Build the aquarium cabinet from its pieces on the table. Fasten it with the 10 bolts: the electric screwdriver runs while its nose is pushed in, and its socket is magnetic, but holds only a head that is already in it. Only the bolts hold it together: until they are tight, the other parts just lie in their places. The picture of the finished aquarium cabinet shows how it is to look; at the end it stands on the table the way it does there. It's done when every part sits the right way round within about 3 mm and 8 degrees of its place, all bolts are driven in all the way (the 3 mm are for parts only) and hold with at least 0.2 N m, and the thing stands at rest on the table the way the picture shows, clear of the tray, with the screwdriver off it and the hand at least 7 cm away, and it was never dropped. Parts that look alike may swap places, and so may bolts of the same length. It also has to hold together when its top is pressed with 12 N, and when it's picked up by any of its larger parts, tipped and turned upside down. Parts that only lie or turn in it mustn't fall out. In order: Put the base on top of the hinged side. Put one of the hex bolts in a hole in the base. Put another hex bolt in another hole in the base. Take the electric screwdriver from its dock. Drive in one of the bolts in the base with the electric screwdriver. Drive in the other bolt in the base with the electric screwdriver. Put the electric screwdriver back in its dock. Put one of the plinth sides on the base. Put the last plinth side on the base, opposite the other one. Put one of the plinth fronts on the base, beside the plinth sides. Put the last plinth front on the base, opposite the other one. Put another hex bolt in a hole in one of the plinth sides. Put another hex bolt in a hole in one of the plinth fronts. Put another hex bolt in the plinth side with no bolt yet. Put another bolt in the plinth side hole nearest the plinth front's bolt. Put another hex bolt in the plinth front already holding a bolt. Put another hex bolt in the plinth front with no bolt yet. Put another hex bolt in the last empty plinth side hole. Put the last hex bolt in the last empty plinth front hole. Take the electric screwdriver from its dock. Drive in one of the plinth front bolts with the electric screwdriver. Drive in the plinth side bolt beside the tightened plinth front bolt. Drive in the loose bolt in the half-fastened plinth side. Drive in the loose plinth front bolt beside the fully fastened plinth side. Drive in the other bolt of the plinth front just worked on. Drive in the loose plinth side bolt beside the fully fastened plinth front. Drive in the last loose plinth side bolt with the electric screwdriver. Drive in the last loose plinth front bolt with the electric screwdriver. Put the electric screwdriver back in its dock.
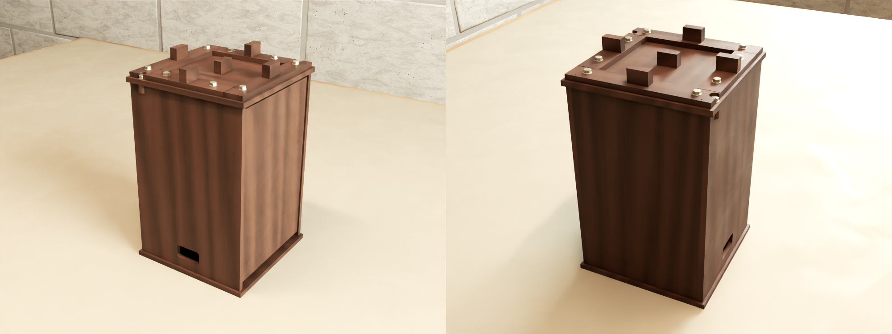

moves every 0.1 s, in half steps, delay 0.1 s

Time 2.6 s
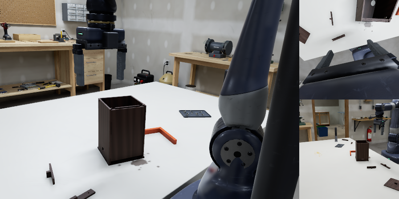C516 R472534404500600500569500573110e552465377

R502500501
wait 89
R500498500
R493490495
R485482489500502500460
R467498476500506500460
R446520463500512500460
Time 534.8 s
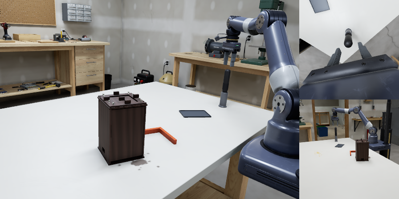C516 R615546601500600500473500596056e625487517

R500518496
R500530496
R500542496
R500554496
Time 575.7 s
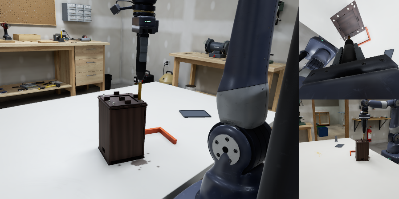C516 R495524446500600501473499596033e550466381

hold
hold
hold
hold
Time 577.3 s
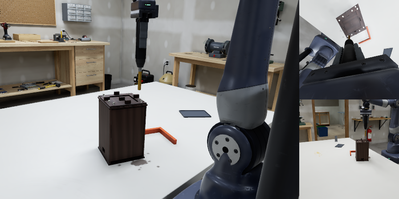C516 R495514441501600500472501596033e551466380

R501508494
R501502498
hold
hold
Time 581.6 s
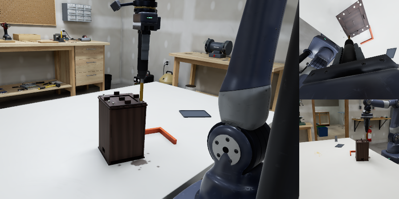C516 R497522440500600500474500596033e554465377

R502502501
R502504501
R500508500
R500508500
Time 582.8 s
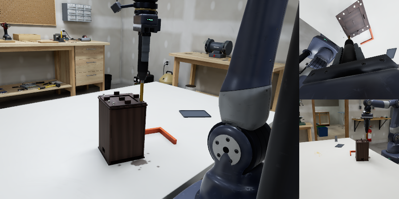C516 R497523439500600501474500596033e554465377

hold
R500512500
hold
hold
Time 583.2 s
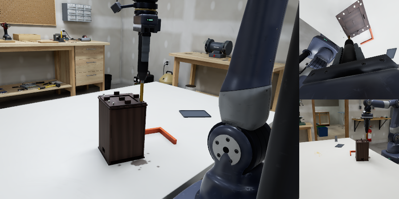C516 R497523439500600501474499596033e554465377

hold
hold
hold
hold
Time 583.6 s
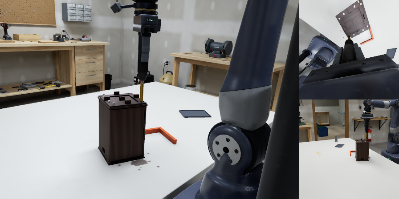C516 R497523439500600501474499596033e554465377

R499512502
R499518502
R500522500
R500526500
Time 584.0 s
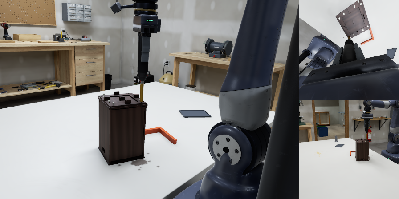C516 R497524439500600501474499596033e554465377

hold
R499526502
R499528502
hold
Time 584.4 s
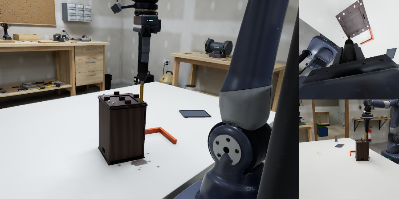C516 R497524439500600501474499596033e554465377

hold
hold
hold
hold
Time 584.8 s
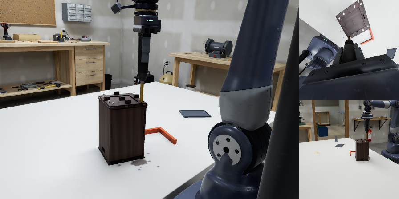C516 R497524439500600501474499596033e554465377

hold
hold
R499528502
hold
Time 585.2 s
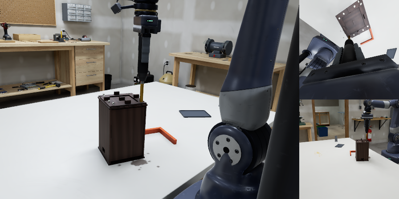C516 R497524439500600501474499596033e554465377

hold
hold
R499528502
hold
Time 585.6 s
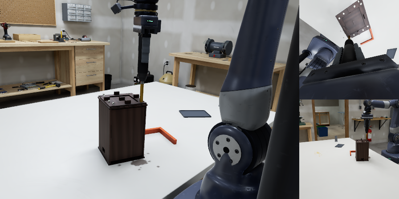C516 R497524439500600501474499596033e554465377

hold
R499528502
hold
hold
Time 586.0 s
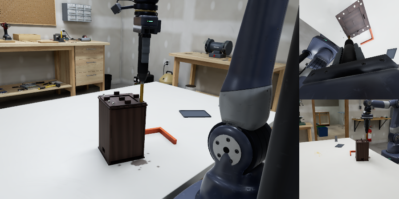C516 R497524439500600501474499596033e554465377

R499528502
hold
R499528502
hold
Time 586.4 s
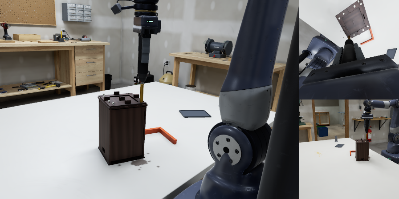C516 R497524439500600501474499596033e554465377

R499528502
hold
hold
hold
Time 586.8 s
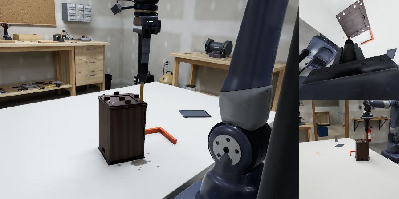C516 R497524439500600501473499596033e554465377

hold
hold
hold
hold
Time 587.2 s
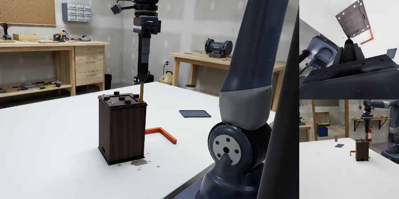C516 R497524439500600501474499596033e554465377

hold
hold
hold
hold
hold
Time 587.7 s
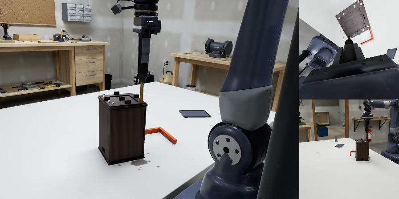C516 R497524439500600501474499596033e554465377

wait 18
R499526502
R499514502500496500500
R499494502500490500500
R501466503
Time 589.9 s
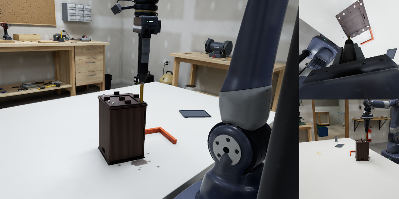C516 R497524439500600501472499596033e554466377

R501444503500496500500
R503452499
R497474497
R476486489
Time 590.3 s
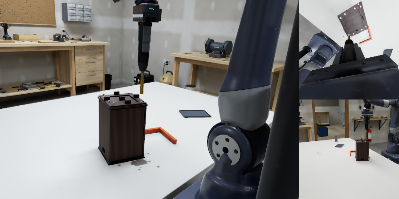C516 R497516440500600500469500595033e553466377

R452490481499502502500
R432494470499504502500
R428496466498506499500
R433500468498506499500
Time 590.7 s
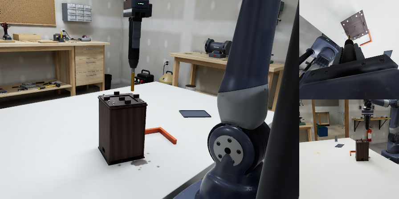C516 R488514436500600500470500595033e550466380

R445504476499504502500
R463508484
R478510490
R491506496
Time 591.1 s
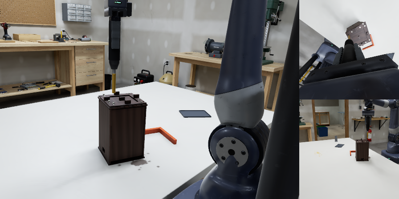C516 R475515430500600500473500596033e545466383

hold
hold
hold
hold
R502498501
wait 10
